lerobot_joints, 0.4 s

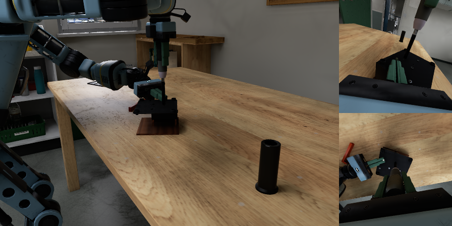R joints 114 54 -84 108 -89 96 54, 482 -275 227, 1 -1 -100, 0 -100 1, 35. L joints 70 -1 -67 61 -62 31 -82, 512 -218 89, 8 -98 -19, -100 -8 0, 2. Torso joints 429. Base. Camera 50 -1098 356, 46 83 -31, 87 -49 -2
{"right_j1.pos": 113.6, "right_j2.pos": 54.0, "right_j3.pos": -83.5, "right_j4.pos": 108.0, "right_j5.pos": -89.0, "right_j6.pos": 96.0, "right_j7.pos": 53.9, "right_grip.pos": 31, "left_j1.pos": 69.6, "left_j2.pos": -0.6, "left_j3.pos": -66.9, "left_j4.pos": 61.4, "left_j5.pos": -61.7, "left_j6.pos": 30.7, "left_j7.pos": -81.7, "left_grip.pos": 2, "t1.pos": 428.5, "forward.pos": 0.0, "left.pos": 0.0, "turn_left.pos": 0.0}

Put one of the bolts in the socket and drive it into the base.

{"right_j1.pos": 113.3, "right_j2.pos": 54.2, "right_j3.pos": -83.3, "right_j4.pos": 106.8, "right_j5.pos": -88.3, "right_j6.pos": 96.2, "right_j7.pos": 52.5, "right_grip.pos": 0, "left_j1.pos": 69.6, "left_j2.pos": -0.6, "left_j3.pos": -67.0, "left_j4.pos": 61.4, "left_j5.pos": -61.7, "left_j6.pos": 30.7, "left_j7.pos": -81.7, "left_grip.pos": 0, "t1.pos": 428.6, "forward.pos": 0.0, "left.pos": 0.0, "turn_left.pos": 0.0}
